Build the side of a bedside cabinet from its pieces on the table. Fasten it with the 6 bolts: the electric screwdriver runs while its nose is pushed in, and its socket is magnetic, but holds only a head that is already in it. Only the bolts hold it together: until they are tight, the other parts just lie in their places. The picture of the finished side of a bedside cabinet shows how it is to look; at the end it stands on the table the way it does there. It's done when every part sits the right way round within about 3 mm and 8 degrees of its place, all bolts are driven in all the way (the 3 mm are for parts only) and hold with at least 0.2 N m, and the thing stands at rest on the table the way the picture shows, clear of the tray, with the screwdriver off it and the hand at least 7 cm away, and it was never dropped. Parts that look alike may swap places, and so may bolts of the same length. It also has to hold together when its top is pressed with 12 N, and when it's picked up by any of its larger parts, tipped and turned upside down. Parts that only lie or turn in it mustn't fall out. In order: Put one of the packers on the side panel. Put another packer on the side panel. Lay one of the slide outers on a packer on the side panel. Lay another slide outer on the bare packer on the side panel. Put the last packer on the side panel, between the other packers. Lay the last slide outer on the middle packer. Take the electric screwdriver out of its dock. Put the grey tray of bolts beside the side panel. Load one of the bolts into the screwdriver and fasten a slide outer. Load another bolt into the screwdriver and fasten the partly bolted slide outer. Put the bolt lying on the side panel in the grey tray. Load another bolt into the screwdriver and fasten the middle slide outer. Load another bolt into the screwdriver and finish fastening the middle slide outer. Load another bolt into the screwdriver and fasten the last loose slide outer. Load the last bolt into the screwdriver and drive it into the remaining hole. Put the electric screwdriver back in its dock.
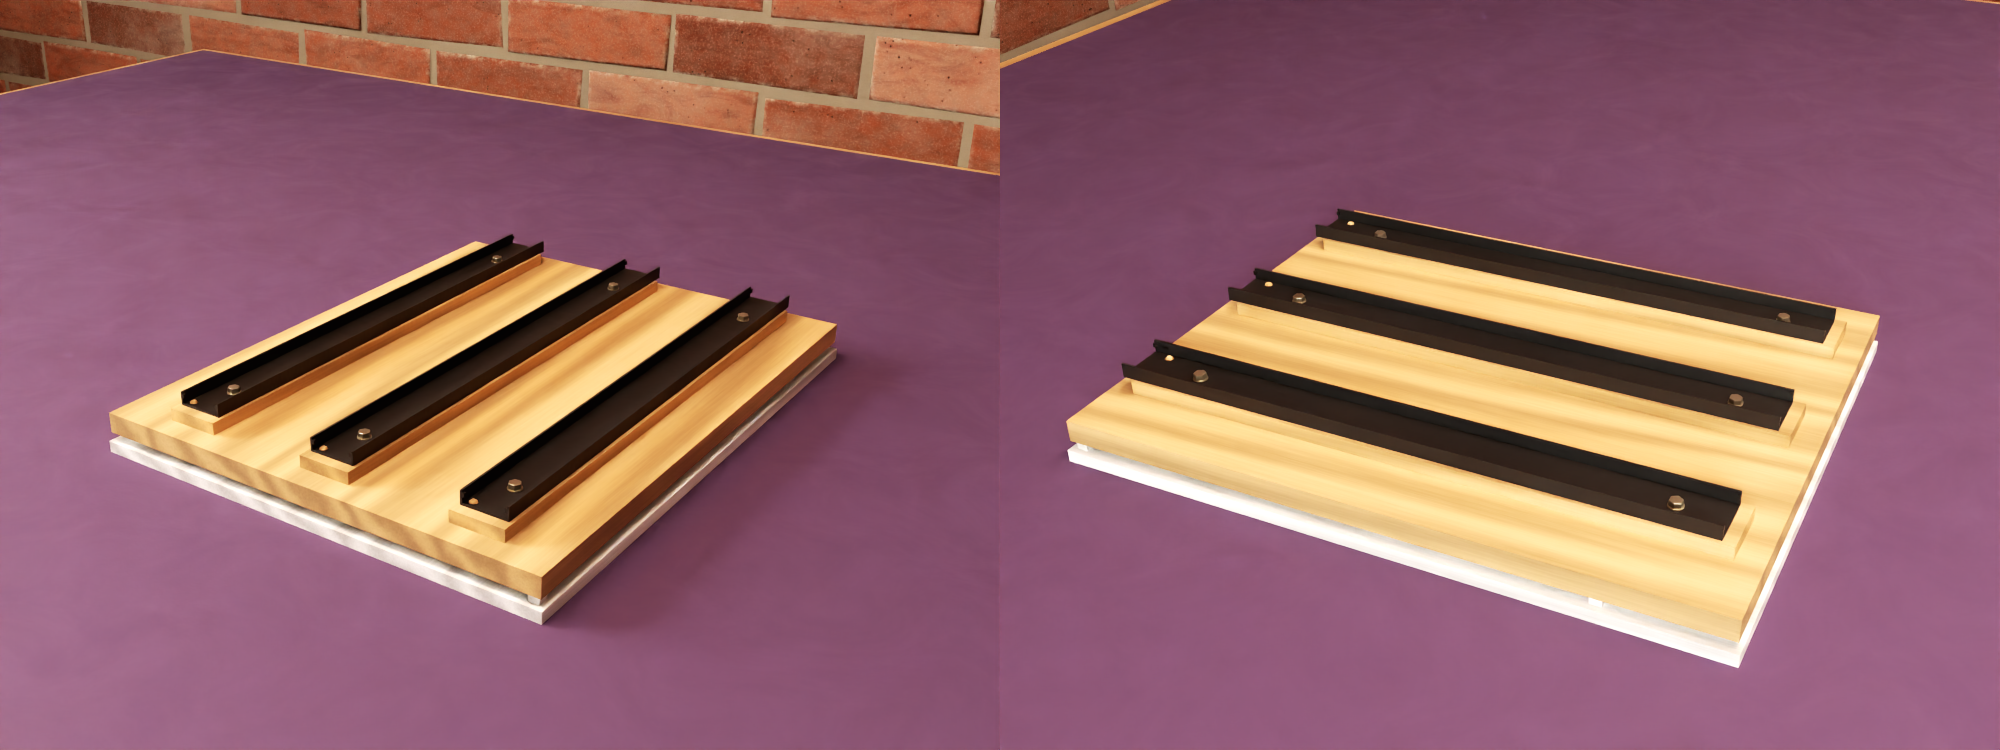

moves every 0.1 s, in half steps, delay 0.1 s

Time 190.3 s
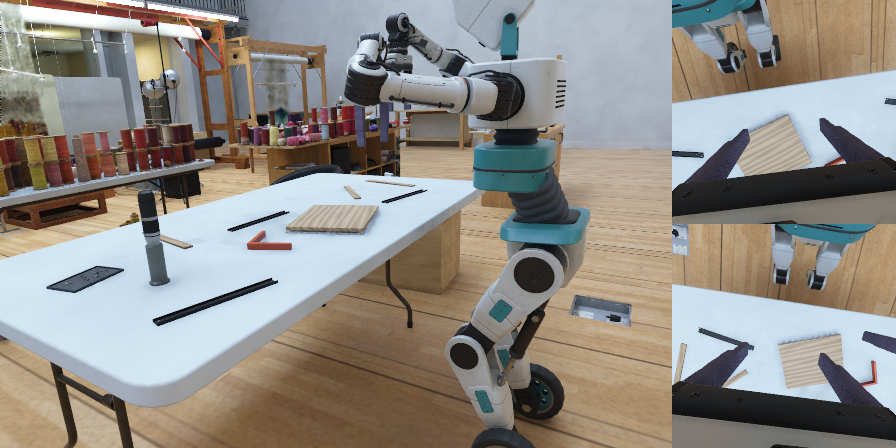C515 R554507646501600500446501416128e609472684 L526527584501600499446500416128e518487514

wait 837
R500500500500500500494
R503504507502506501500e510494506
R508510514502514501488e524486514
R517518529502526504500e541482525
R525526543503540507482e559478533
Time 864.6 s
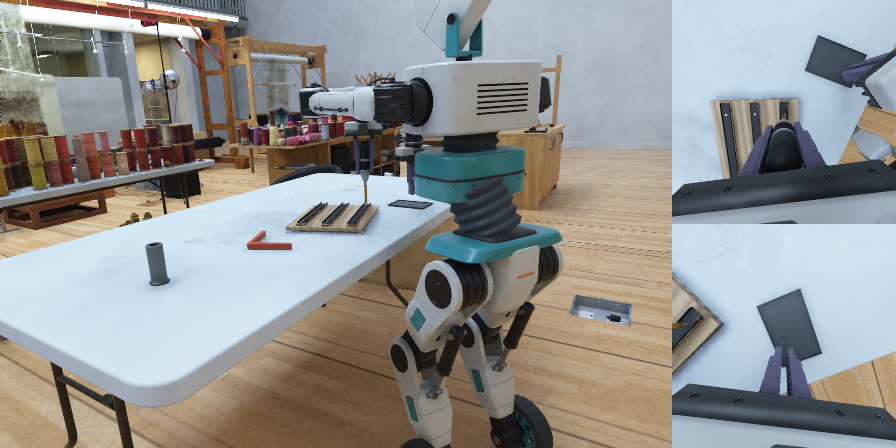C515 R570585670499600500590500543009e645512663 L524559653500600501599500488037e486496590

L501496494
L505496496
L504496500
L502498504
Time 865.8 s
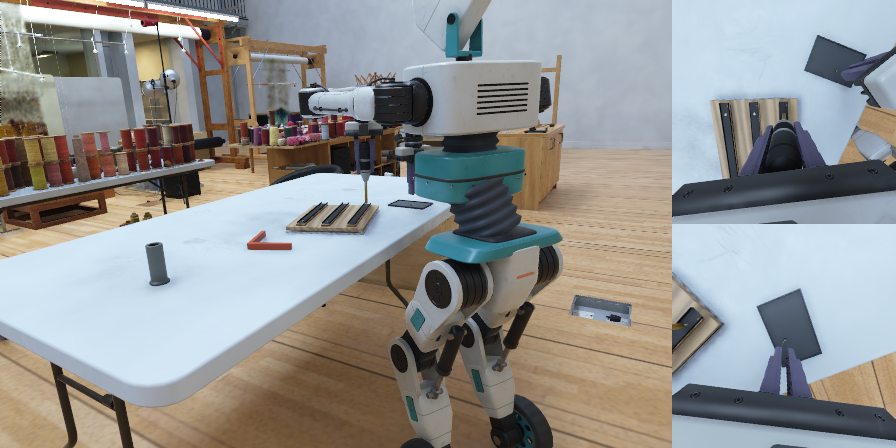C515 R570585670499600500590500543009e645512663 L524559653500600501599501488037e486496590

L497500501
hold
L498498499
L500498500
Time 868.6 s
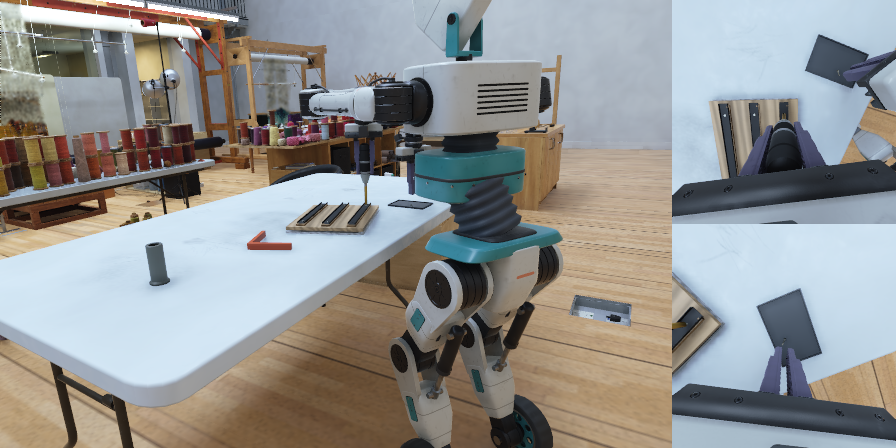C515 R570585670499600500590500543009e645512663 L524561653500600501599500488037e486497590

L500508500
L500508500
hold
L500508500
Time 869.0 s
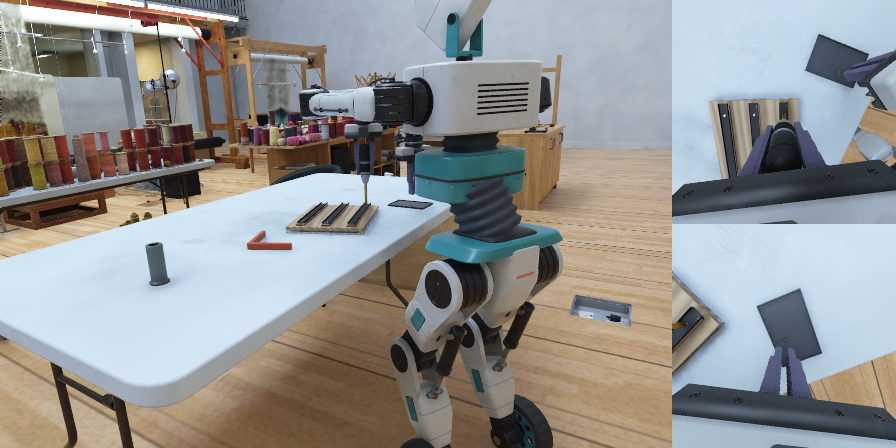C515 R570585670499600500590500543009e645512663 L524561653500600501599500488037e486498590

hold
L500508500
L500508500
hold
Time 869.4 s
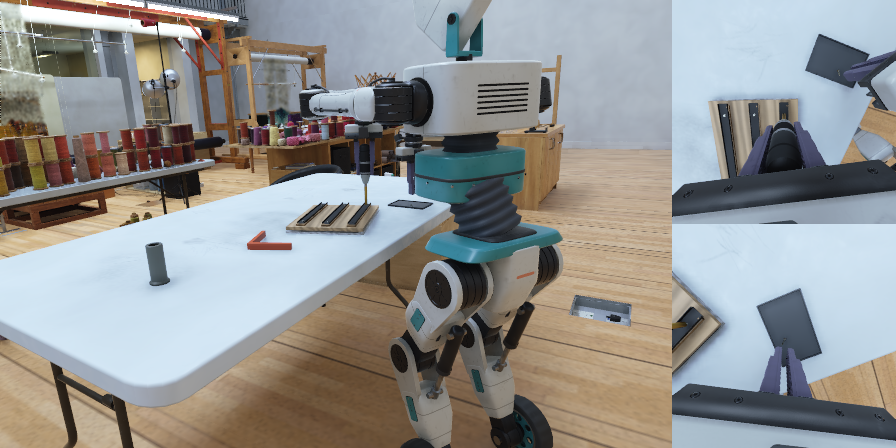C515 R570585670499600500590500543009e645512663 L524561653500600501599500488037e486498590

L500508500
L500510500
hold
hold
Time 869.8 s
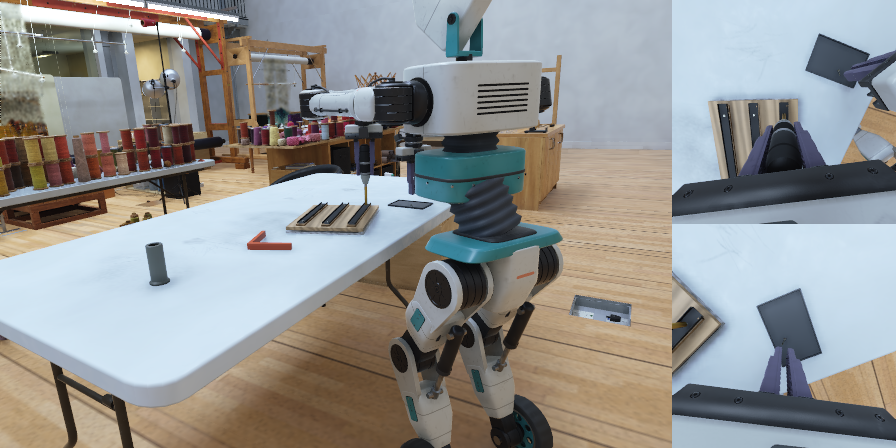C515 R570584670499600501590500543009e645512663 L524562653500600501599500488037e486498590

hold
hold
L500510500
hold
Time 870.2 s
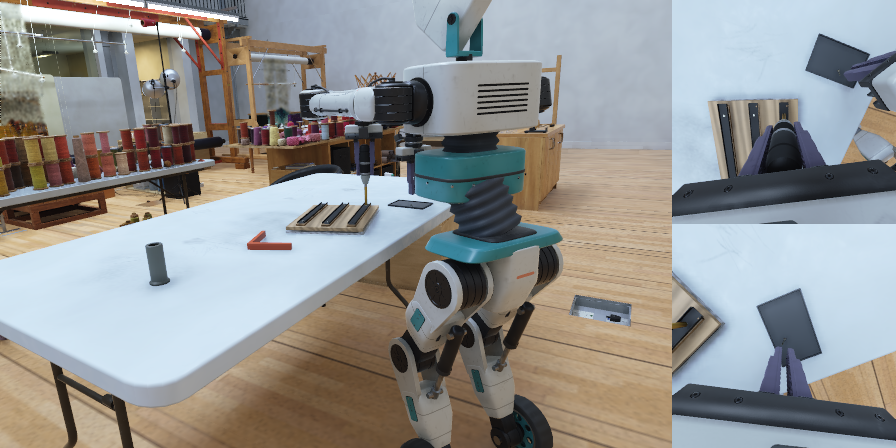C515 R570584670499600500590500543009e645512663 L524562653500600501599500488037e486498590

hold
hold
hold
hold
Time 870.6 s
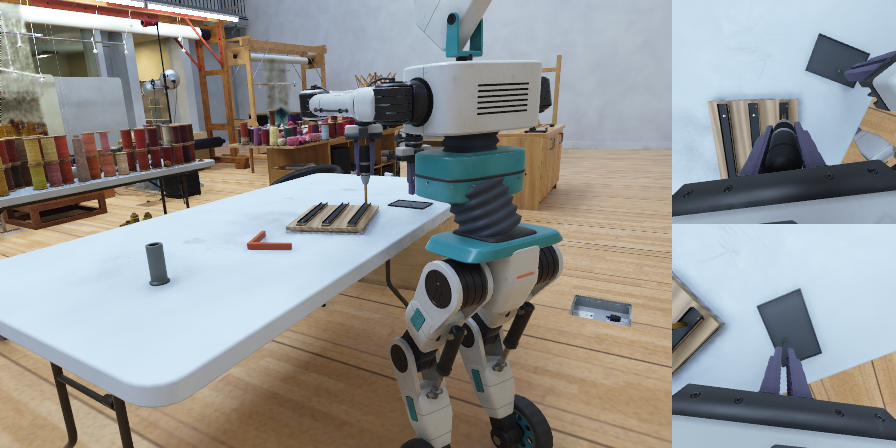C515 R570584670499600501590500543009e645512663 L524562653500600501599500488037e486498590

hold
hold
hold
L500510500
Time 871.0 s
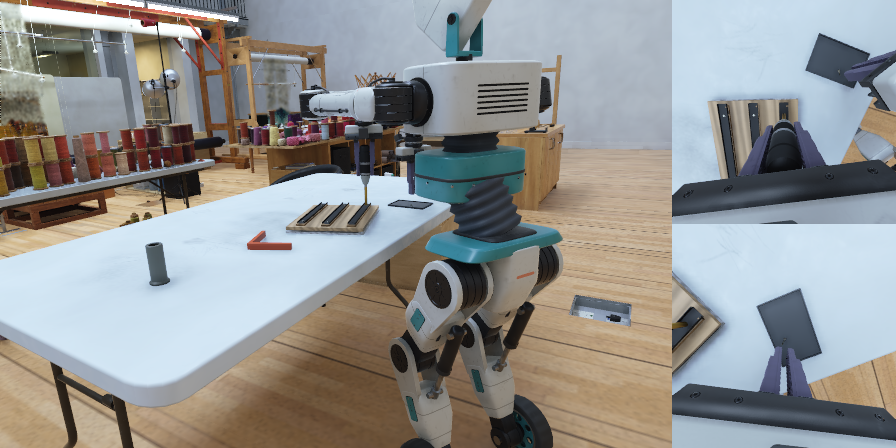C515 R570584670499600500590500543009e645512663 L524562653500600501599500488037e486498590

hold
hold
hold
L500510500
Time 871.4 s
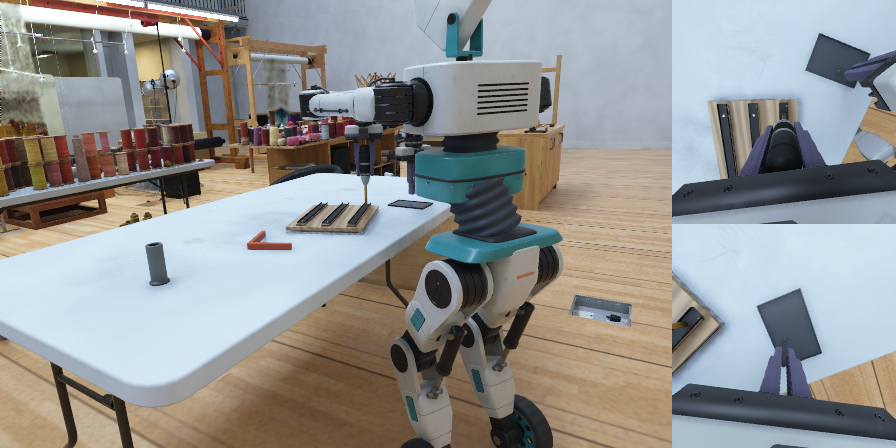C515 R570584670499600501590500543009e645512663 L524562653500600501599500488037e486498590

hold
hold
L500510500
hold
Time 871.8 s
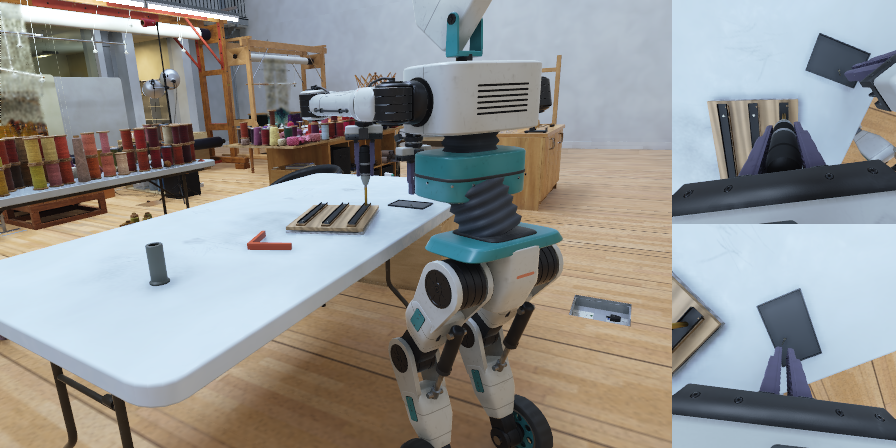C515 R570584670499600501590500543009e645512663 L524562653500600501599500488037e486498590

hold
hold
hold
hold
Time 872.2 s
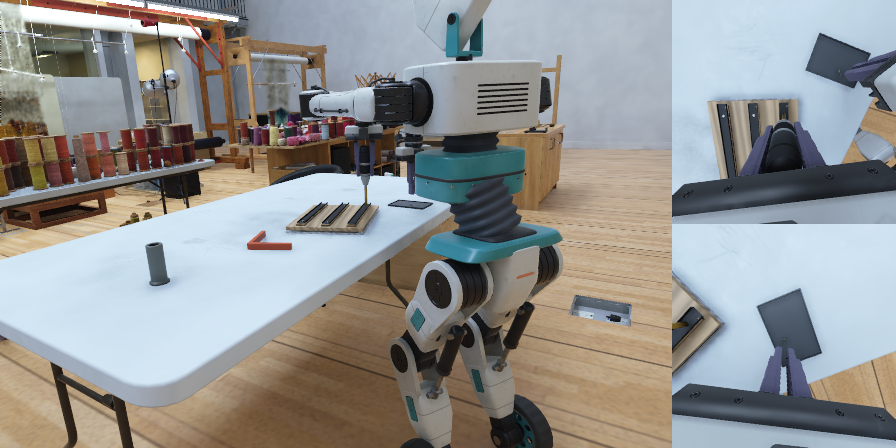C515 R570584670499600500590500543009e645512663 L524563653500600501599500488037e486498590

hold
hold
hold
L500510500
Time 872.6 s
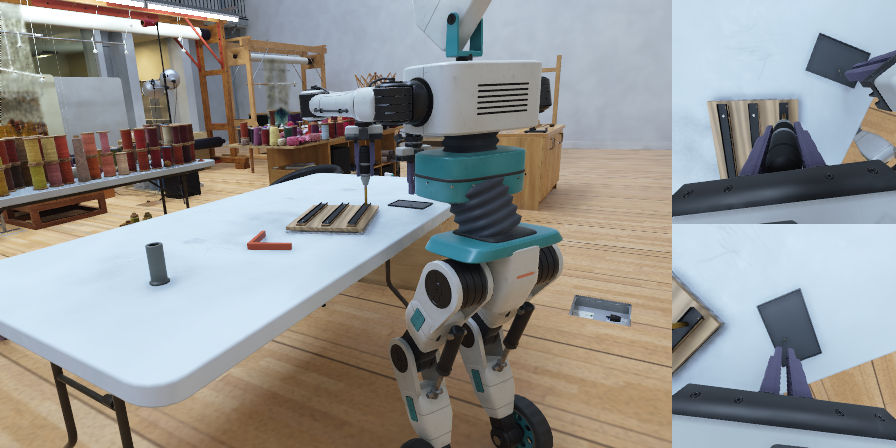C515 R570584670499600500590500543009e645512663 L524563653500600501599500488037e486498590

hold
hold
hold
hold
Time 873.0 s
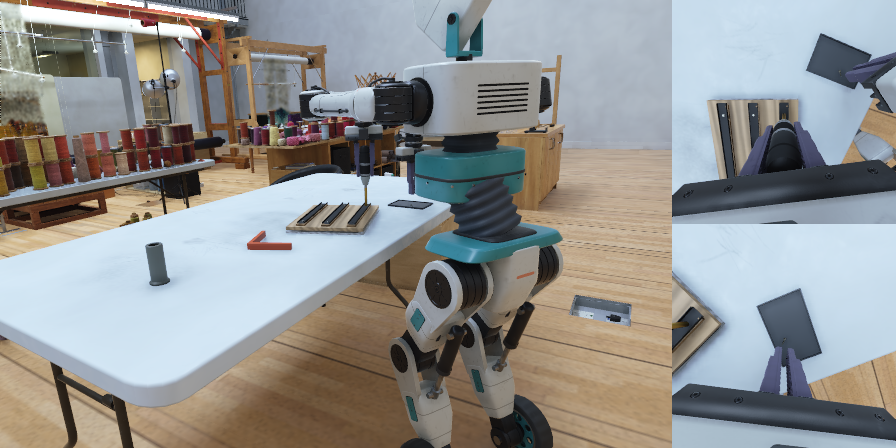C515 R570584670499600501590500543009e645512663 L524563653500600501599500489037e486498590

hold
hold
hold
Le500516500
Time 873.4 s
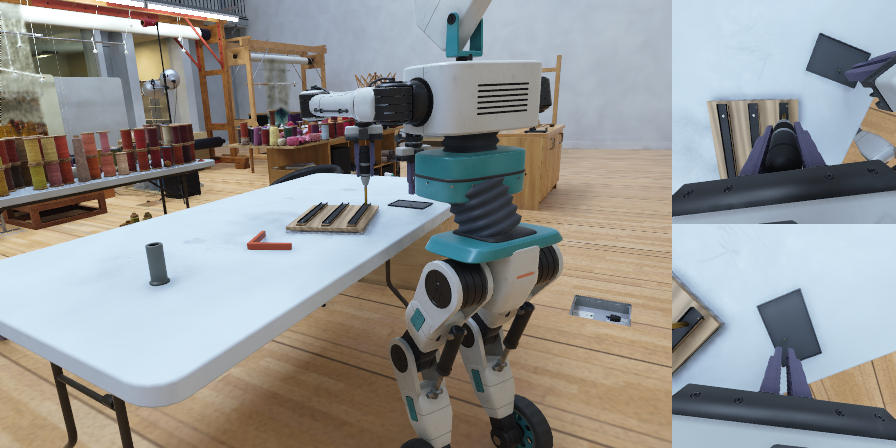C515 R570584670499600501590500543009e645512663 L524563653500600501599500488037e486498590

hold
L500506500
L498500499
L498490499
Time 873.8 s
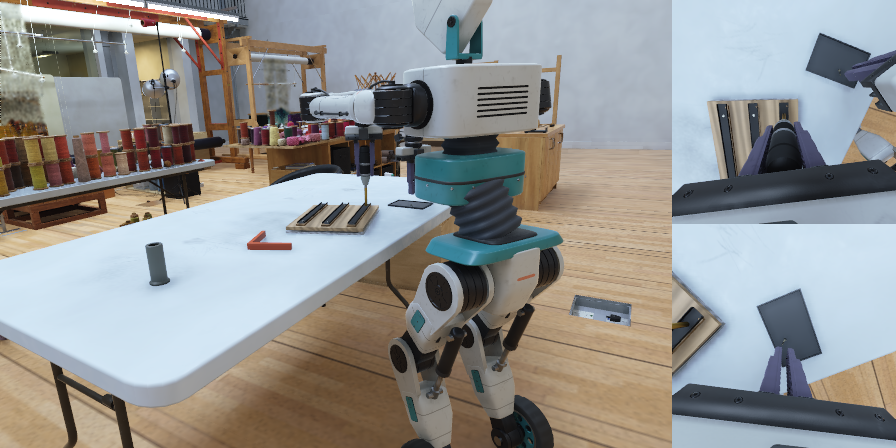C515 R570584670499600501590500543009e645513663 L524562653500600501599500488037e486500590

L500482500
L500474500
L501468498
L502476501
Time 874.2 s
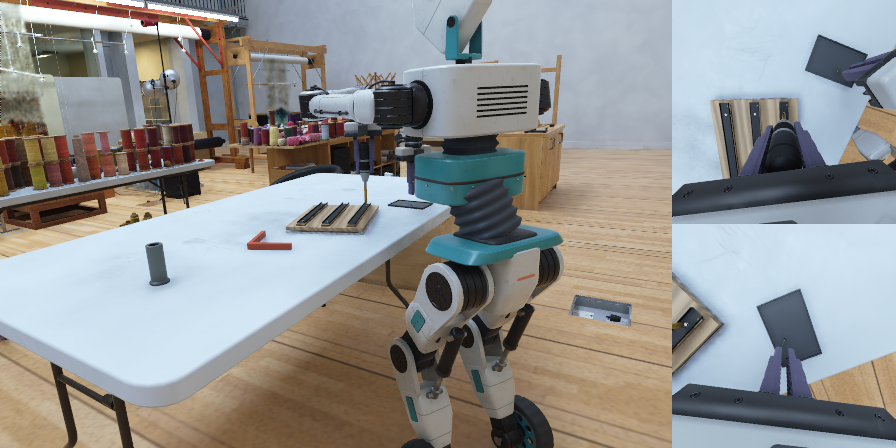C515 R570585670499600500590500543009e645513663 L524559653500600500599500488037e486498590

L499486502
hold
L500496500
hold
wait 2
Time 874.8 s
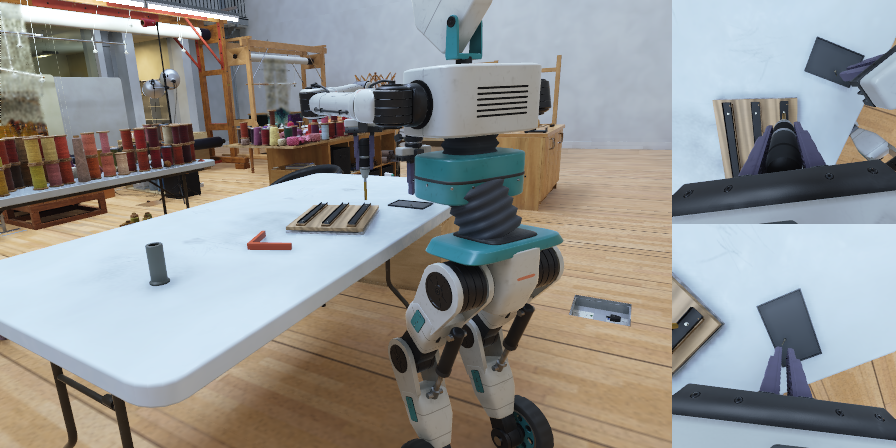C515 R570585670499600500590500543009e645513663 L524556653500600501599500488037e486497590

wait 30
R500502500500504500503
R499506502500508500500
R496514507500516500500
R494524510500524500500
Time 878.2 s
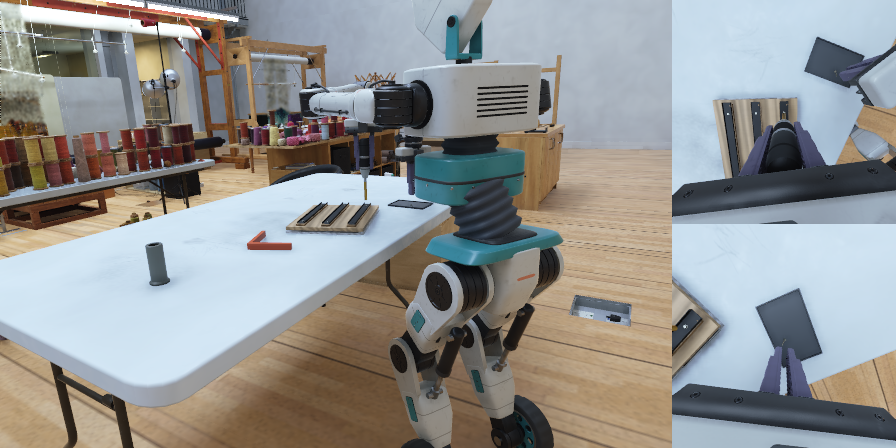C515 R570585670499600500592500540009e644514663 L524556653500600501599500488037e486497590

R496530511500528500500
R496530511500530500500
R495528509500524500500
R497524505500514500500
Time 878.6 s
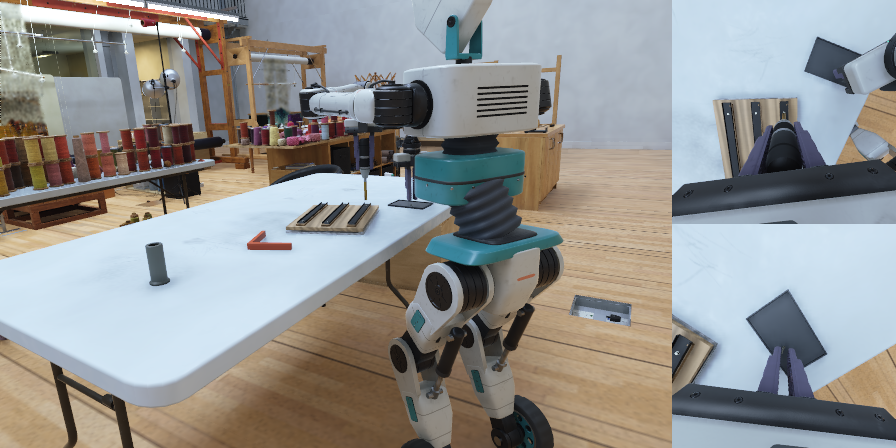C515 R569591672500600500598500520012e643517662 L524556653500600501599500488037e486497590

R499518502502508501500
R499514502
R500510500500500500500
R500506500
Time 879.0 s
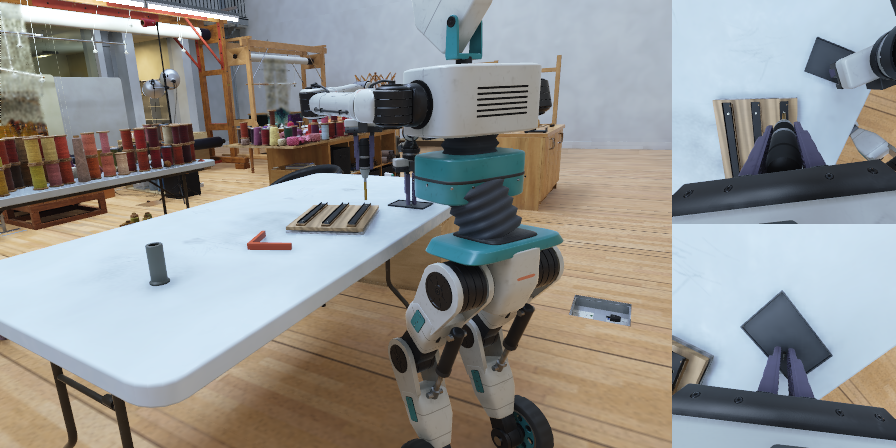C515 R568596673500600501599500513012e642519662 L524556653500600501599500488037e486497590

hold
R500502500
R500500500500500500488
hold
hold
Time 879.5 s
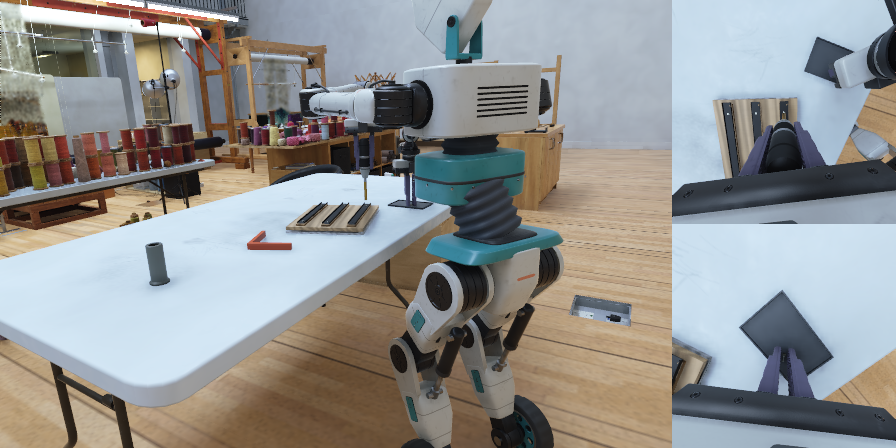C515 R568597673500600500599500513012e642519662 L524556653500600501599500488037e486497590

hold
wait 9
R500498500
R500496500
R502492501
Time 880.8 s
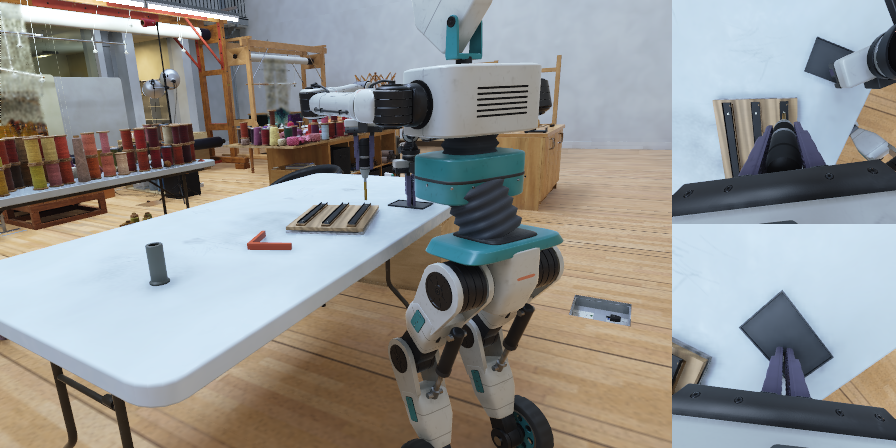C515 R568596673500600500599500513006e641519662 L524556653500600501599500488037e486497590

R502490504
R504492509
R505498510
R505504508
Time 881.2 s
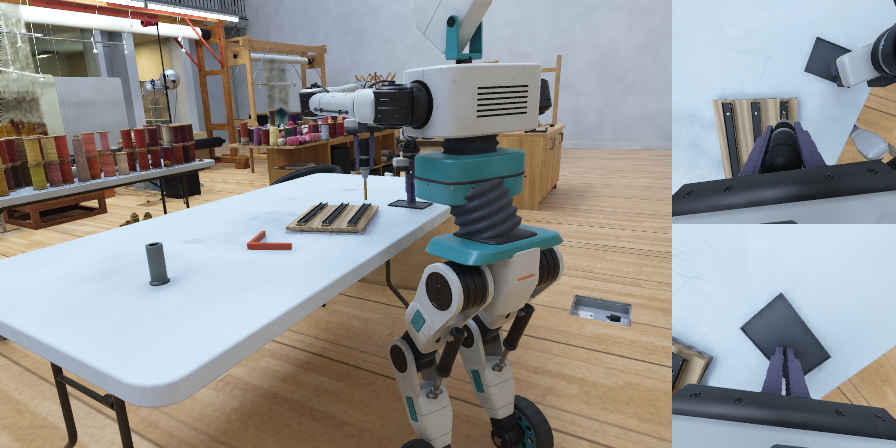C515 R569595674500600500599500513006e642518662 L524556653500600501599500488037e486497590

R504508505
R502508504
R499506502
R498504499500500500514
